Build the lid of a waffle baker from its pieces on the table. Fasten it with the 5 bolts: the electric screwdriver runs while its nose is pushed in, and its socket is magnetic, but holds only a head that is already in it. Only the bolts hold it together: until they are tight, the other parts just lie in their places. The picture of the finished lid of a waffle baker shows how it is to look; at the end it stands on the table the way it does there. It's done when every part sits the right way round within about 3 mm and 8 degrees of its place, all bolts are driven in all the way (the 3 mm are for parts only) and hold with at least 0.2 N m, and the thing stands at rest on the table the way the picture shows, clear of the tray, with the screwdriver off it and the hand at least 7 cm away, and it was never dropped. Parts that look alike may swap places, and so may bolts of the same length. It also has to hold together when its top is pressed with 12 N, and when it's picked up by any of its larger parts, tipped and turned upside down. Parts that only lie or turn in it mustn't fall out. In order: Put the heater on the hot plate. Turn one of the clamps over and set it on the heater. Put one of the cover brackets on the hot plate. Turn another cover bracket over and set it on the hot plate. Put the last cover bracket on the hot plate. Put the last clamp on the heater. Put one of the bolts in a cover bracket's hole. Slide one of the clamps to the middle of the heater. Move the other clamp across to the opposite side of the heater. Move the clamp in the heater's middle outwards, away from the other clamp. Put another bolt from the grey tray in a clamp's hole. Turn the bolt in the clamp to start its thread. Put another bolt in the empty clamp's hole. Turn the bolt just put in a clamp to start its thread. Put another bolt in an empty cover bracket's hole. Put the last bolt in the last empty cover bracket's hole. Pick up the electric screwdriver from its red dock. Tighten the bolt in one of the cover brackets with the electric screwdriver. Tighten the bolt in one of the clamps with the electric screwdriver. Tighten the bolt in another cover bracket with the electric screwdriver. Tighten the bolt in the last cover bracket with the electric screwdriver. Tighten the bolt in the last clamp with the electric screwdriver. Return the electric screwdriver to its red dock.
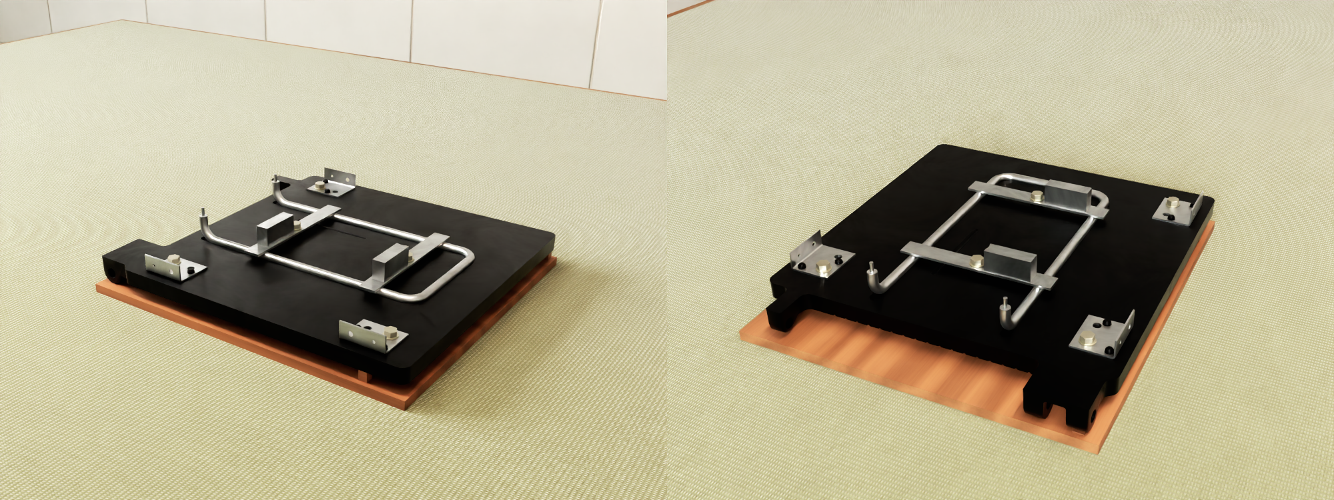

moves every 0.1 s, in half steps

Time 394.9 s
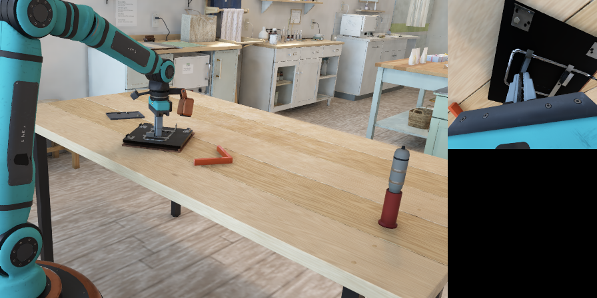C519 R452630644500600500460500592007

hold
hold
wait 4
R501498498500506500500
R501500496500538500500
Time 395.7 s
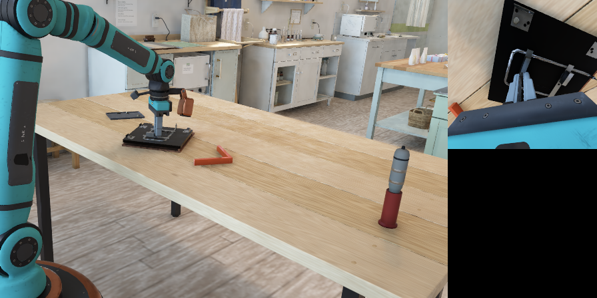C519 R452630644500600500461500592007

R502500494500576500500
R500500492500604500500
R501500490500612500500
R499500489498614499500
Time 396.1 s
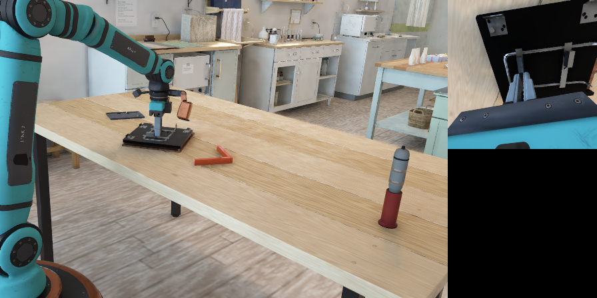C519 R452630643500600500513500599007

R498500491498608499500
R500500494498576499500
R499498496
hold
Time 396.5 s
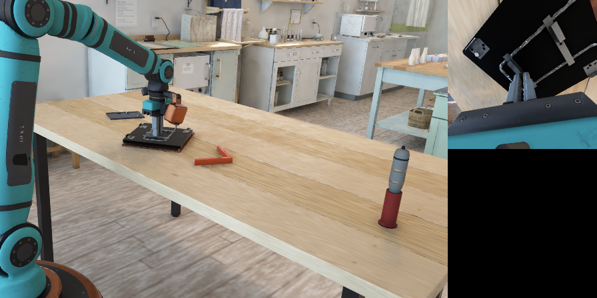C519 R452630642500600500559500581007

R501498498498502499507
hold
hold
hold
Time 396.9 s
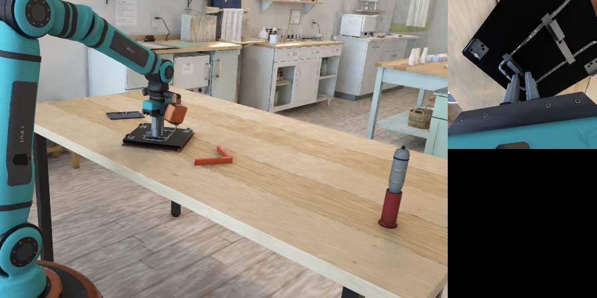C519 R452630642500600499560501580014

R501498498500492500500
R502496501500460500500
R501496502500424500500
R501496504502398501500
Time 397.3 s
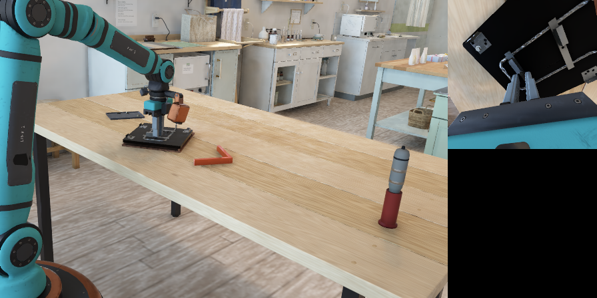C519 R453630643500600499543501590014

R501498504502388501500
R500498506502386501500
R498498506501392498500
R497498503501426498500
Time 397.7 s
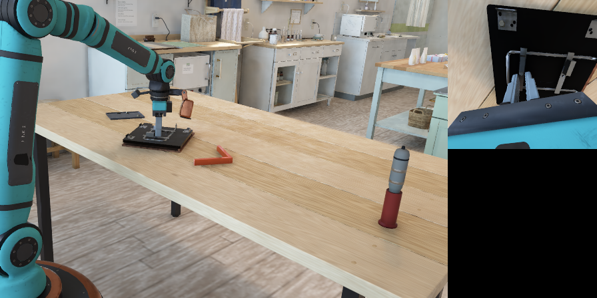C519 R453630644500600500476500597014

R498496499500462500493
hold
hold
R501498498500502500497
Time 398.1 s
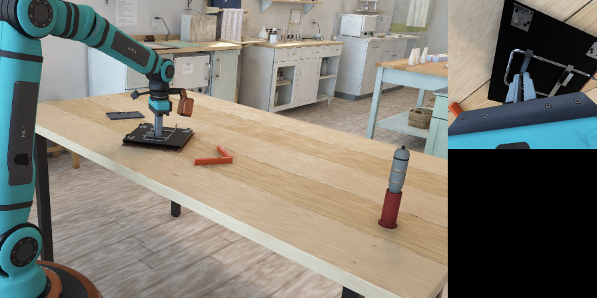C519 R452630644500600499460500592007

hold
hold
hold
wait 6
R501500496501526498500
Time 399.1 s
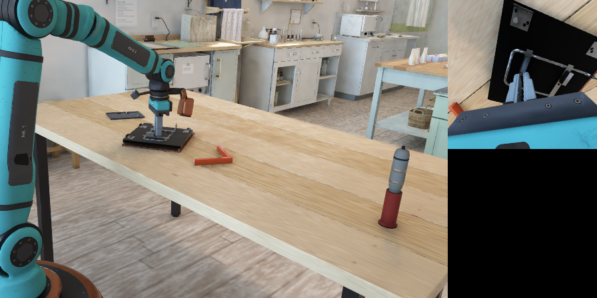C519 R452630644500600499461501592007

R502500494501564498500
R502500492501598498500
R500500492500612500500
R498498491500614500500
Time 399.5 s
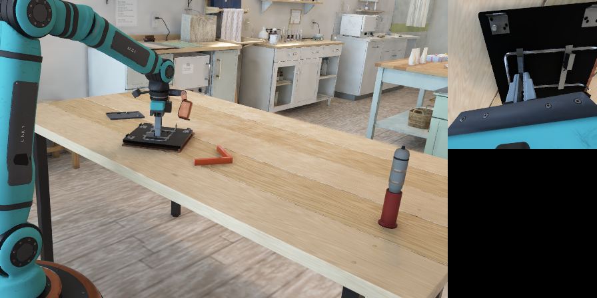C519 R453630643500600500508500600007

R498494491500614500500
R498492491501586498500
R500492494499548498500
R499492496498516499500
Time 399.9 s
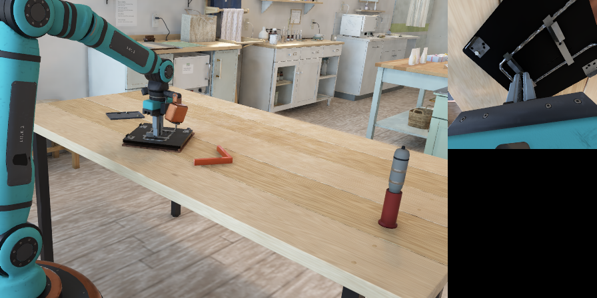C519 R452630642500600500557500582006

hold
hold
hold
hold
hold
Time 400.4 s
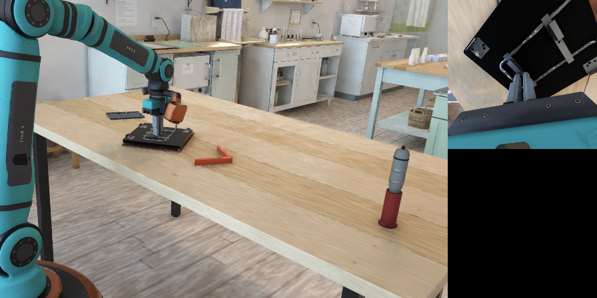C519 R452629642500600499560501580006

R500500500500476500500
R501504502500438500500
R501504502502430501500
R502504501502452501500
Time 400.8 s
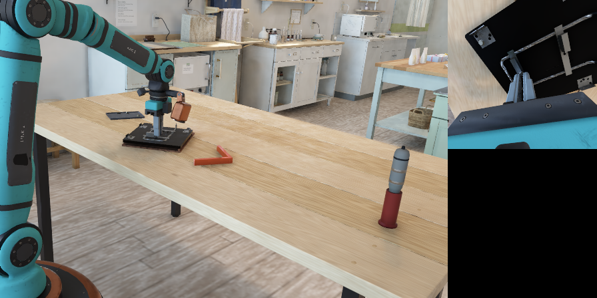C519 R453630643500600499533501594006

R501502498500506500500
R500500494500558500500
R498500493501570498500
R497498495501550498500
